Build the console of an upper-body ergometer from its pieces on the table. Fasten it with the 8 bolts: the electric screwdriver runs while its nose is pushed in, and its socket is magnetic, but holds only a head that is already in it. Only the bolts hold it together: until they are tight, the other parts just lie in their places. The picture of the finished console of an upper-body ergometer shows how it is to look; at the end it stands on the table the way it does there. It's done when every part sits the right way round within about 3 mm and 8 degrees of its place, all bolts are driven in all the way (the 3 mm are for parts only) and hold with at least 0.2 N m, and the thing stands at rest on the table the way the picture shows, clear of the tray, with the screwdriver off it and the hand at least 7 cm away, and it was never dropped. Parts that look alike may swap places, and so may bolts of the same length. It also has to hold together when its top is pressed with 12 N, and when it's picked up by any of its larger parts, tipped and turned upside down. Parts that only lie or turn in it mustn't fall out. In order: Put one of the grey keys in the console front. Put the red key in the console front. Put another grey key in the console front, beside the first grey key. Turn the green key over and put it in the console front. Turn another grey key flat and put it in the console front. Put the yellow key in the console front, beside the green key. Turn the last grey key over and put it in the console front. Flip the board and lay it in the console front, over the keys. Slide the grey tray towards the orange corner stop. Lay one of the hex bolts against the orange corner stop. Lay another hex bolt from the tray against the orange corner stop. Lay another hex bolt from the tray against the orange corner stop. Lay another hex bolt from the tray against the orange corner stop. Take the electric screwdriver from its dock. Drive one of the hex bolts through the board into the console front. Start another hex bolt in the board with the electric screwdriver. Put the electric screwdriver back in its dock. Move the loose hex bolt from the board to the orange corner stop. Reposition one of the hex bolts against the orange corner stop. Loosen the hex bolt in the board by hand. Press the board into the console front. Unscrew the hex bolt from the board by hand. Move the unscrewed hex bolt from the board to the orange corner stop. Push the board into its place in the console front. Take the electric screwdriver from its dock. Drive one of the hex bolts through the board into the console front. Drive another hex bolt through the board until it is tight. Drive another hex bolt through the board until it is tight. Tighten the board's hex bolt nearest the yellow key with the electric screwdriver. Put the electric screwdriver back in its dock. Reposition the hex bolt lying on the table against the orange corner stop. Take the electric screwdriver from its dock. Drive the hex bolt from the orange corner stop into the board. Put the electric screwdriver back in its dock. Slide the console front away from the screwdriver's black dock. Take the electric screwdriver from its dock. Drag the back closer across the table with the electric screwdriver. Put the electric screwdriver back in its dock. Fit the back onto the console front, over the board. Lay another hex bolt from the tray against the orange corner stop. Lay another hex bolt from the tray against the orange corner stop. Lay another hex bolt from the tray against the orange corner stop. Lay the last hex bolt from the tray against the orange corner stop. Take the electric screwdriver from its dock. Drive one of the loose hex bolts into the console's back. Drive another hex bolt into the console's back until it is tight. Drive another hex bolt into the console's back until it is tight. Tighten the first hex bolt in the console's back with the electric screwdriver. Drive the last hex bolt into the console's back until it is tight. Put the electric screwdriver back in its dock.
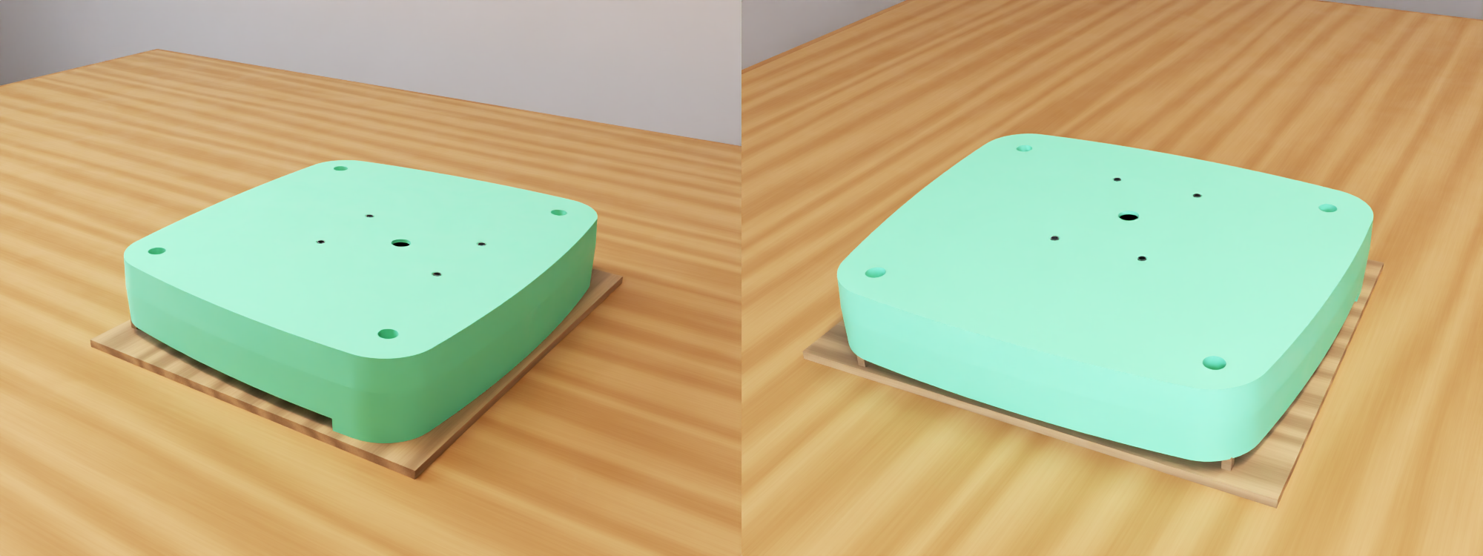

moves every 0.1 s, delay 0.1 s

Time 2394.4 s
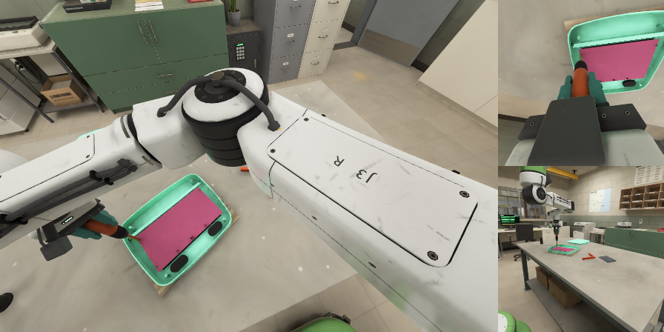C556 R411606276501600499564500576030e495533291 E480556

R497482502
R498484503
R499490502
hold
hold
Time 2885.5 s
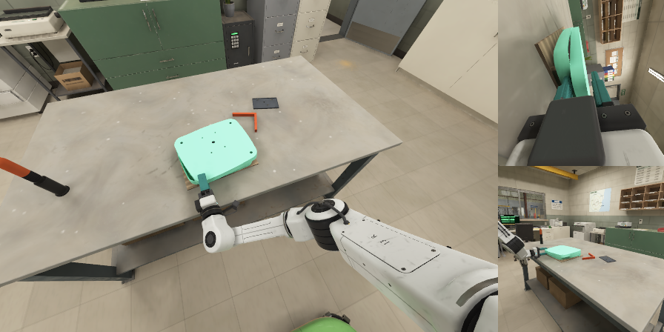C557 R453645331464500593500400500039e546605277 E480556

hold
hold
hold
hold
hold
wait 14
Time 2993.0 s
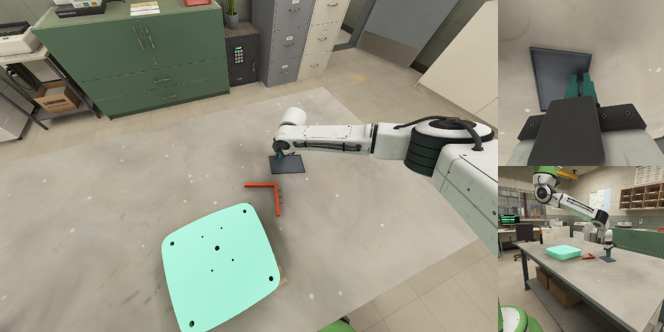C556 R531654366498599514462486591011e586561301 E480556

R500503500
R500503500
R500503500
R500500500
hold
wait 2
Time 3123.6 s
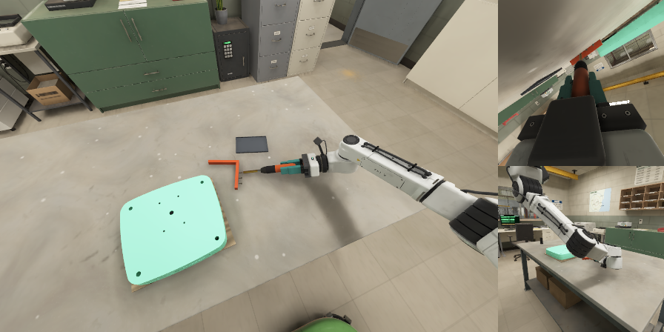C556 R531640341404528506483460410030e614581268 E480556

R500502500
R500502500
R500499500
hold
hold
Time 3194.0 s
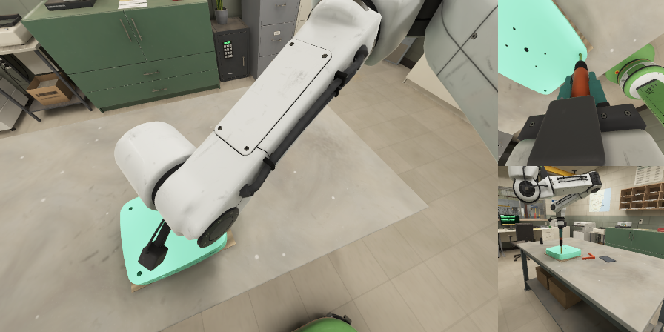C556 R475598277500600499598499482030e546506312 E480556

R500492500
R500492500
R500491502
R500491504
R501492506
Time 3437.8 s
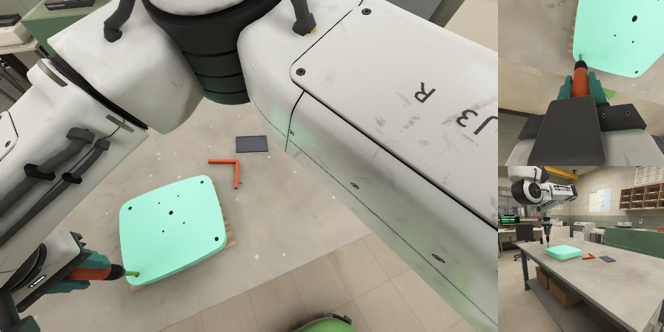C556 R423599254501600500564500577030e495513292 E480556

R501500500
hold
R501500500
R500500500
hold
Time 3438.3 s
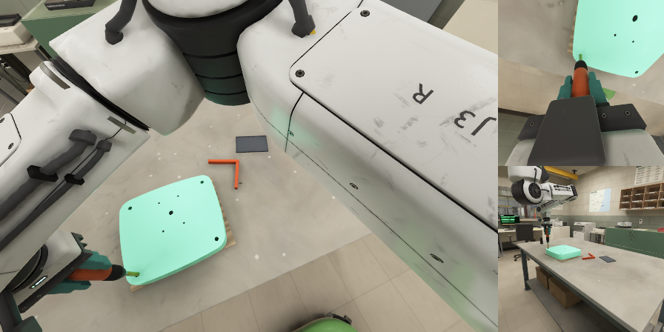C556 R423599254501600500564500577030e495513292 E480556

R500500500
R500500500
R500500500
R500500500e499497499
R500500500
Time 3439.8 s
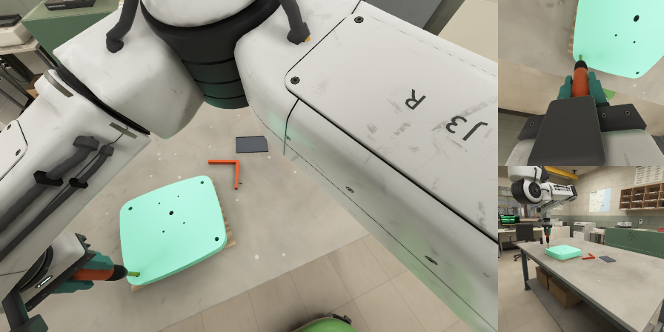C556 R423601254501600499564500577030e494514292 E480556

hold
hold
hold
hold
hold
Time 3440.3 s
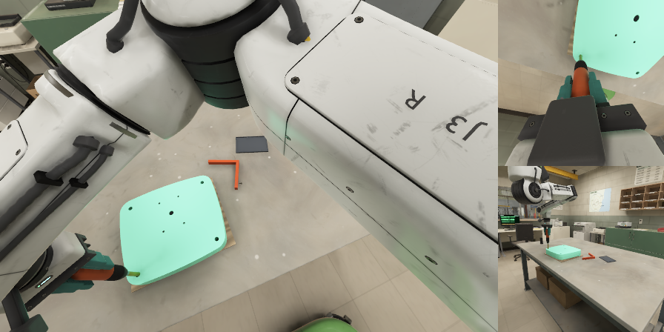C556 R423601254501600499564500577030e494514292 E480556

hold
hold
hold
hold
hold
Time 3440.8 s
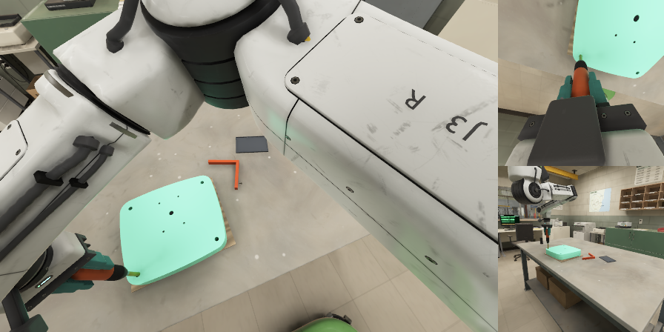C556 R423601254501600499564500577030e494514292 E480556

hold
hold
hold
hold
hold
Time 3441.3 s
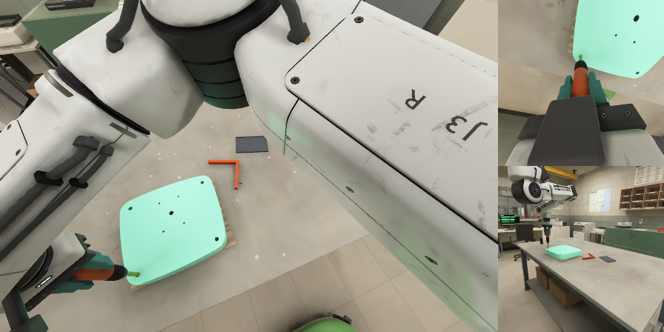C556 R423601254501600499564500577030e494514292 E480556

hold
hold
hold
hold
hold
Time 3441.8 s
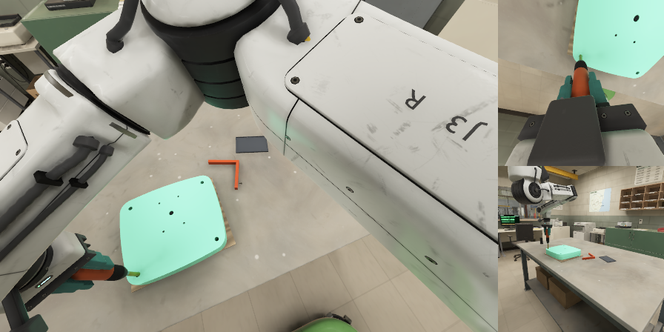C556 R423601254501600499564500577030e494514292 E480556

hold
hold
hold
hold
hold
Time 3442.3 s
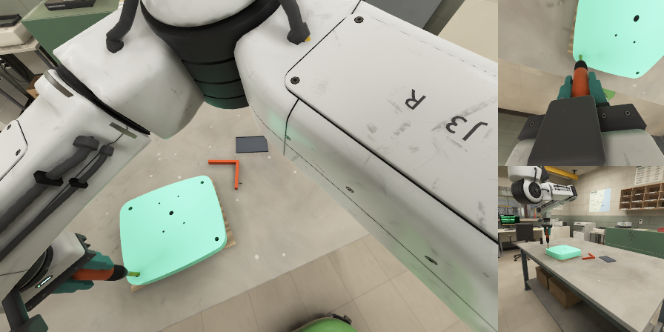C556 R423601254501600499564500577030e494514292 E480556

hold
hold
hold
hold
hold
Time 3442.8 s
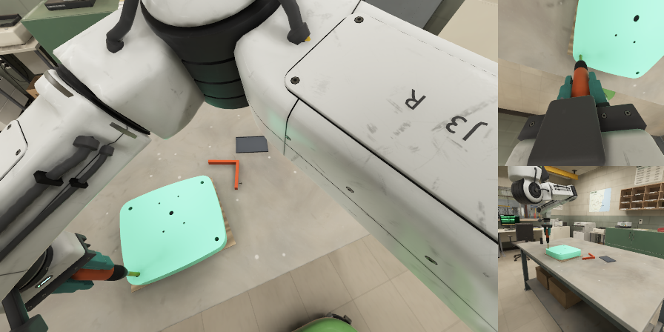C556 R423601254501600499564500577030e494514292 E480556

hold
hold
hold
hold
hold
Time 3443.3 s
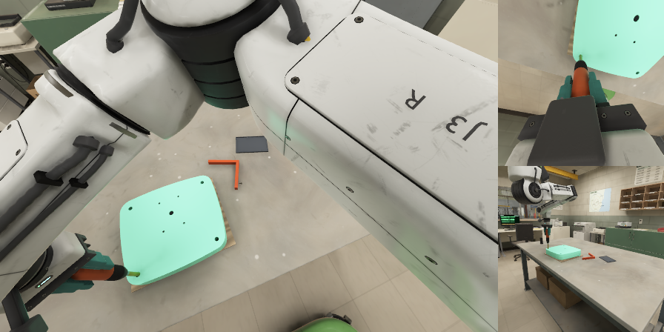C556 R423601254501600499564500577030e494514292 E480556

hold
hold
hold
hold
hold
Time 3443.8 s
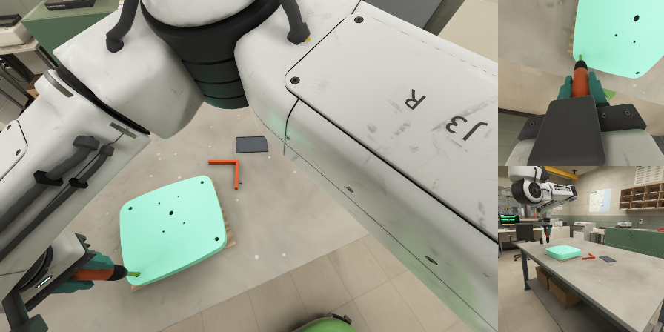C556 R423601254501600499564500577030e494514292 E480556

hold
hold
hold
hold
hold
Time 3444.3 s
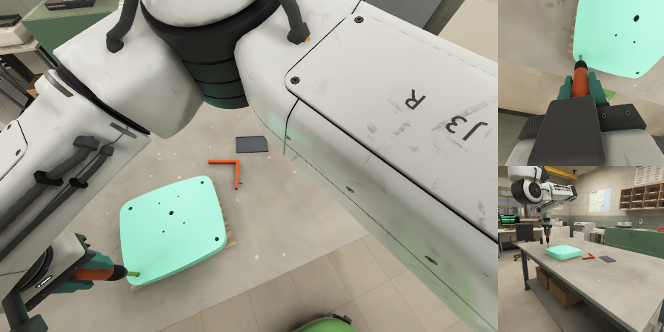C556 R423601254501600499564500577030e494514292 E480556

hold
hold
hold
hold
hold
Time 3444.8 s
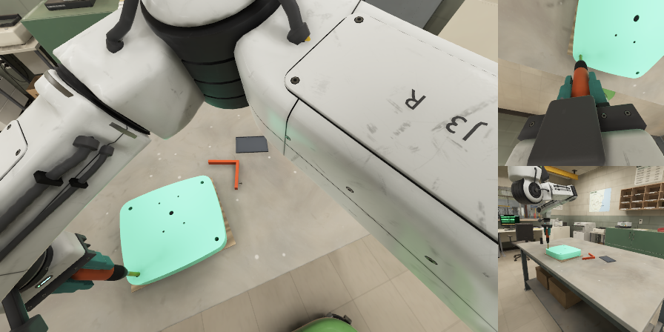C556 R423601254501600499564500577030e494514292 E480556

hold
hold
R500500501
R500500502
hold
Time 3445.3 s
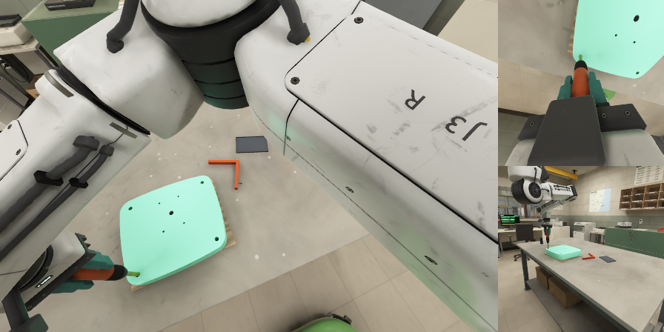C556 R423601254501600499564500577030e494514292 E480556

R500500500
R500500497
R501500496
hold
R501500500
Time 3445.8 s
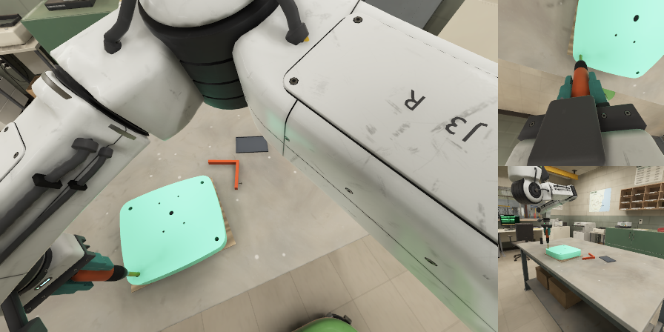C556 R423601253501600500564499577030e494514292 E480556

R501500502
R501500502
hold
hold
hold
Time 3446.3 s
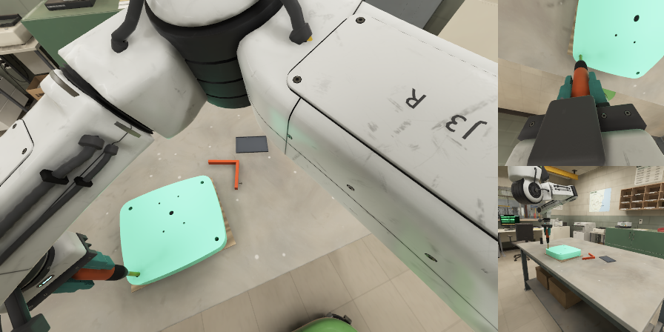C556 R423601254501600499564500577030e495514293 E480556

R500500499
R500499500
hold
hold
hold
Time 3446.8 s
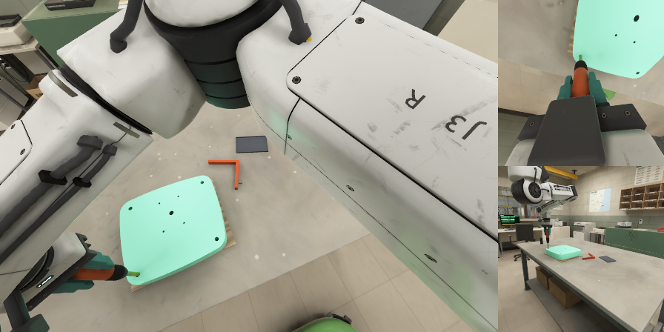C556 R423601254501600499564500577030e495514293 E480556

hold
hold
hold
hold
hold
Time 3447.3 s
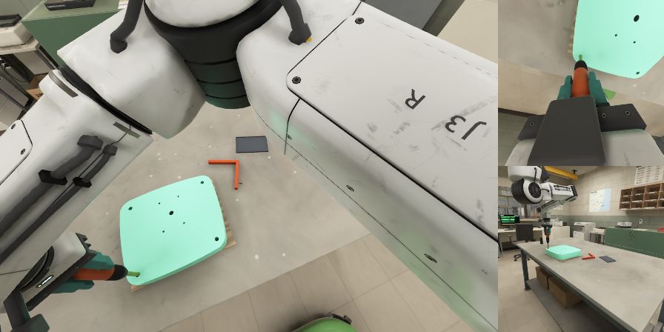C556 R423601254501600499564500577030e495514293 E480556

hold
hold
hold
hold
hold
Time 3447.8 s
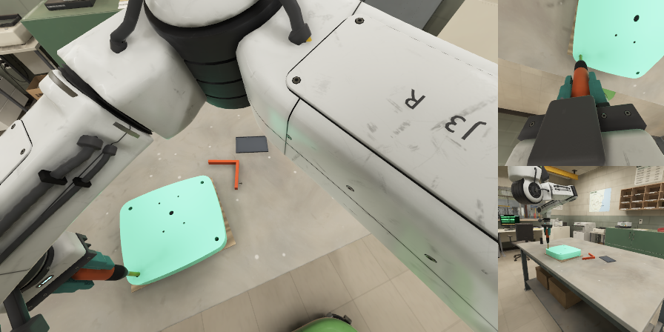C556 R423601254501600499564500577030e495514292 E480556

hold
hold
hold
hold
hold
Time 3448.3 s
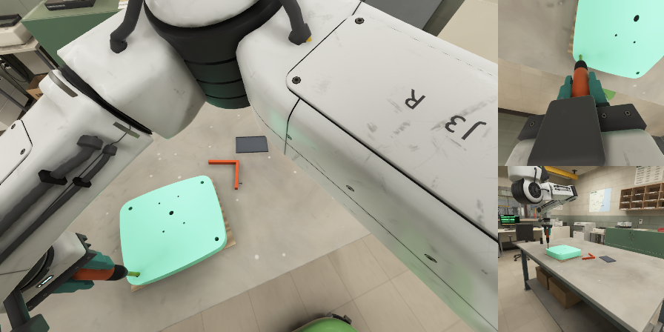C556 R423601254501600499564500577030e495514292 E480556

hold
hold
hold
hold
hold
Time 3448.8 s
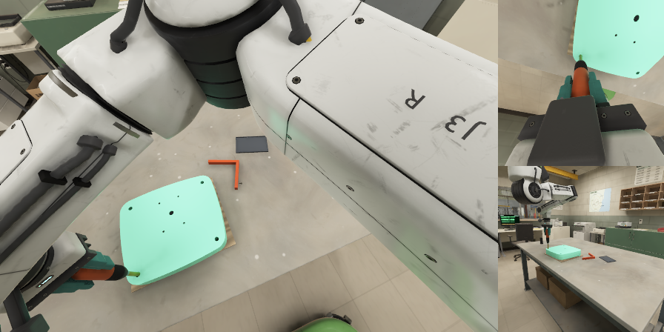C556 R423601254501600499564500577030e495514292 E480556

hold
hold
hold
hold
hold
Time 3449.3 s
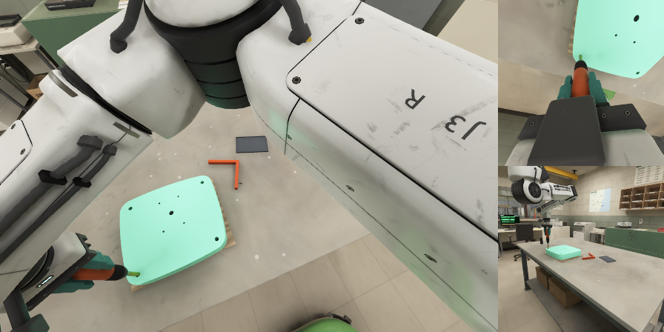C556 R423601254501600499564500577030e495514292 E480556

R500500500
R500501499
R501502499
hold
R501503500
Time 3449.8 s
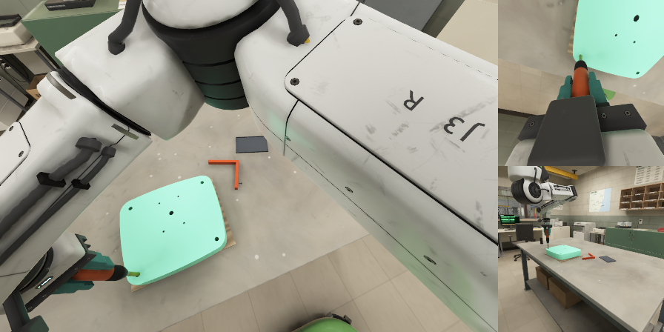C556 R423601254501600500564500577030e494514292 E480556

R500503499
R500504499
R501504499
hold
R501504500
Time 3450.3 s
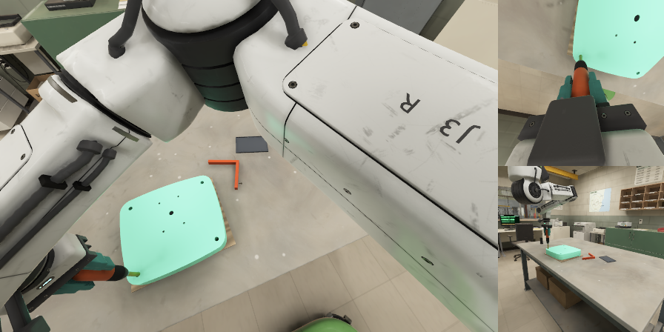C556 R423602254501600500564500577030e494514292 E480556

R501504500
hold
hold
hold
hold
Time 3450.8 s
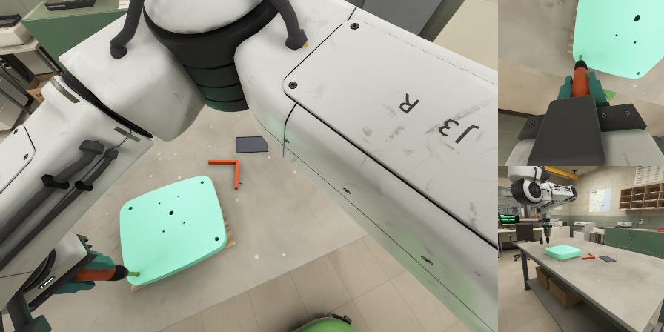C556 R423602254501600500564500577030e494515292 E480556

R501503500
hold
R500503500
hold
hold
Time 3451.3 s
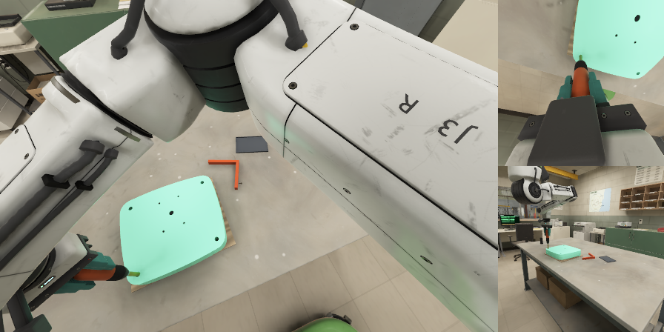C556 R423602254501600500564500577030e494515292 E480556

hold
hold
hold
R501502499
hold
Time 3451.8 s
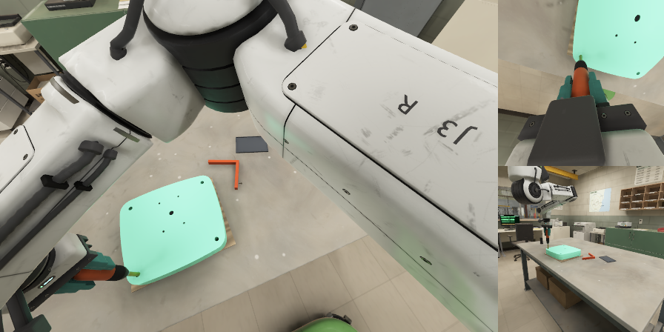C556 R423602254501600500564500577030e494515292 E480556

R501502500
hold
hold
hold
hold
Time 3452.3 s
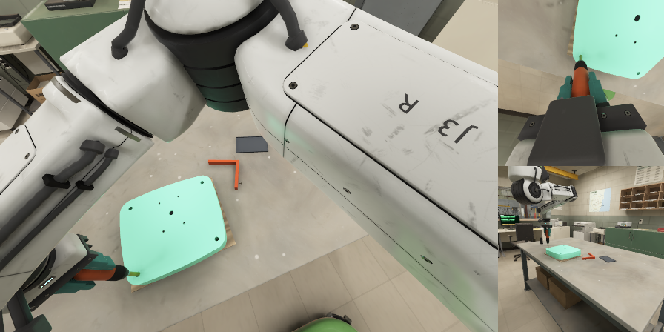C556 R423602254501600500564500577030e494515292 E480556

hold
hold
hold
R501503500
hold
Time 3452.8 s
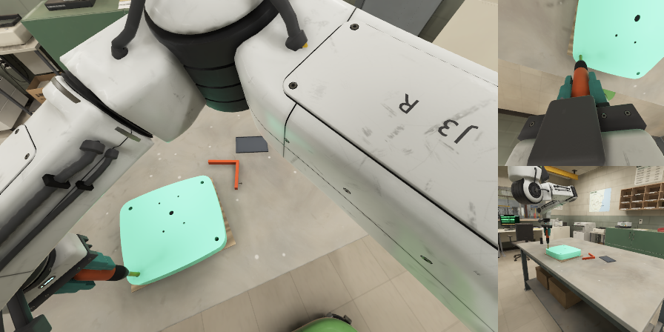C556 R423602254501600500564500577030e494515292 E480556

R501504500
hold
R501504500
hold
R501504500
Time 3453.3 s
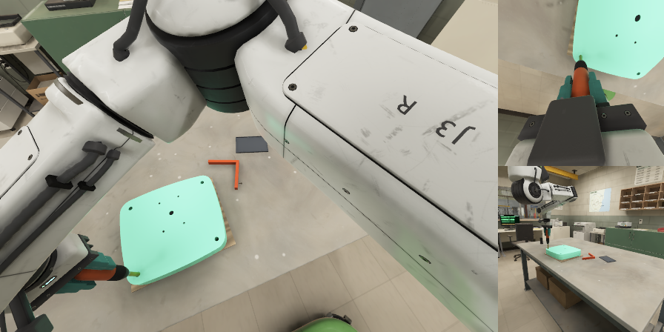C556 R423602254501600500564500577030e494515292 E480556

hold
R501504500
hold
R501504500
hold
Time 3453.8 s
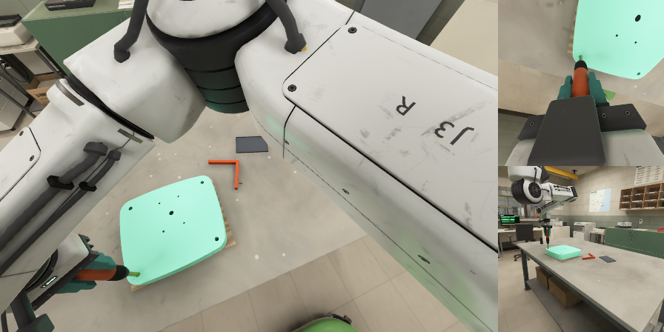C556 R423603254501600499564500577030e494515293 E480556

hold
hold
hold
hold
hold
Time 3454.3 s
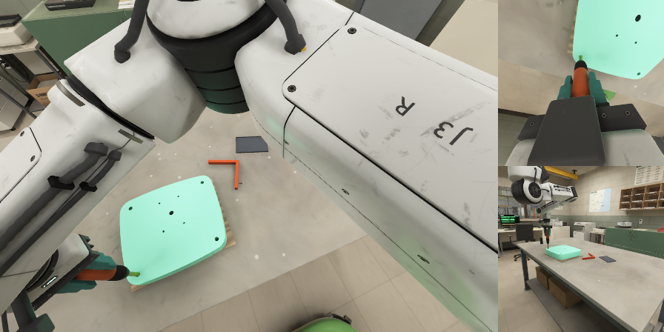C556 R423603254501600499564500577030e494515293 E480556

hold
hold
hold
R501503501500501500500
hold
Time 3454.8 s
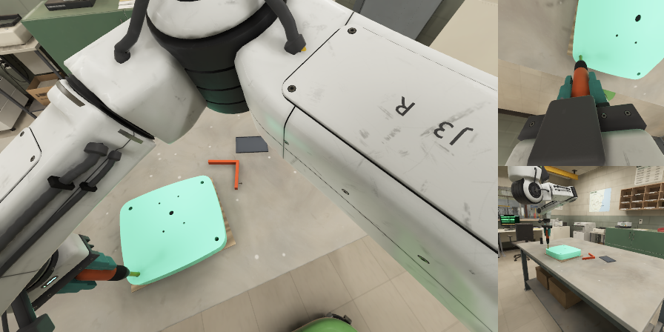C556 R423603254501600499564500577030e494515293 E480556

hold
hold
hold
hold
hold
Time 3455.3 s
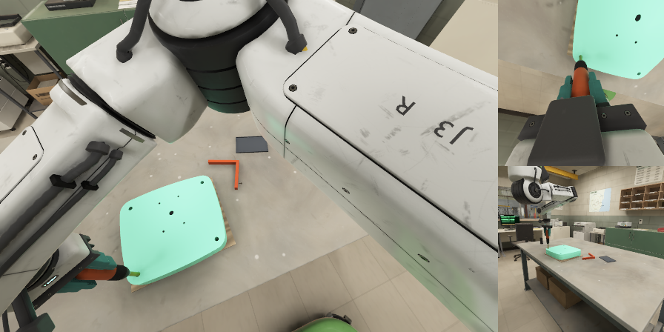C556 R423603254501600499564500577030e494515293 E480556

hold
hold
R501501500
R501499499
R501497500
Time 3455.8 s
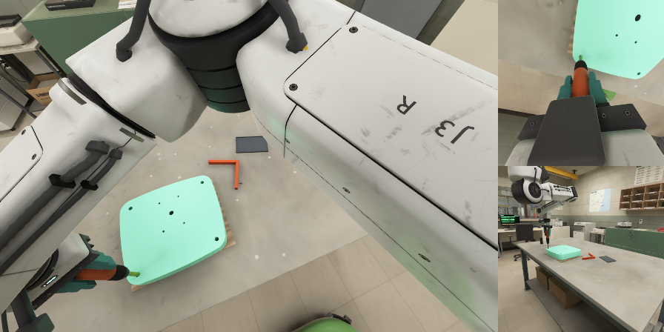C556 R423602254501600499564500577030e495515293 E480556

R501495500
R500491500
R498485500e499490497
R494482504
R491483507
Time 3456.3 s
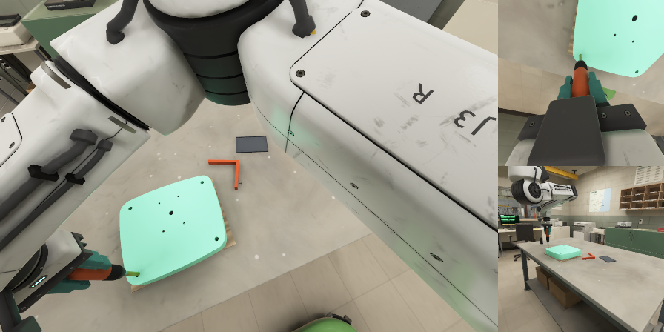C556 R423597254502600499564500577030e495512292 E480556

R489486510
R491491507
R494495504
hold
hold
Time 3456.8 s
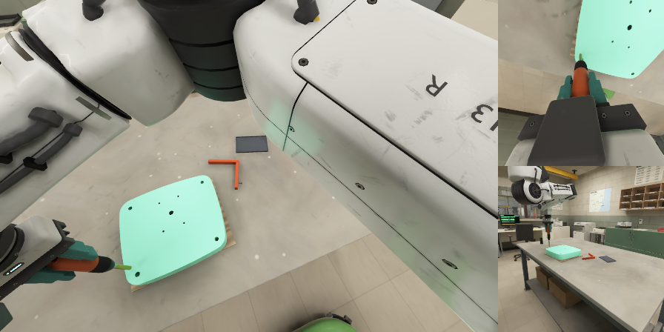C556 R419593257501600500564500577030e494511291 E480556

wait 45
R502495503499501500500
R505489508499502499500
R511488518497506499500e515492510
R519494529494510498500
R526500538492512497500
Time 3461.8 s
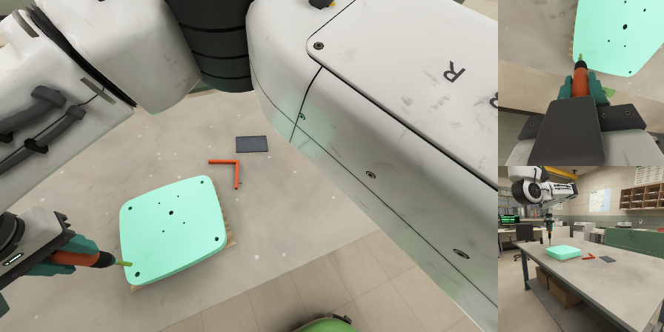C556 R421590261502600497567501574030e497509293 E480556

R528503541492513497500e535504525
R529503540492514498500
R530503538491515498500e538504521
R532503536491515499500
R533501534491515499500
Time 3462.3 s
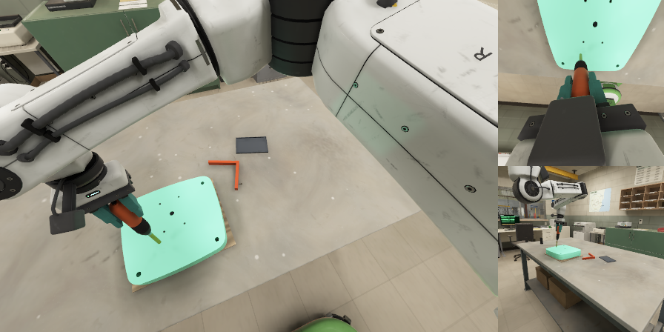C556 R435593281503598482583508555030e516513306 E480556

R536501532491515499500e544505515
R536502529490515500500
R537502527490516501500e547507511
R538503526490517501500
R540504525490517502500e551509506
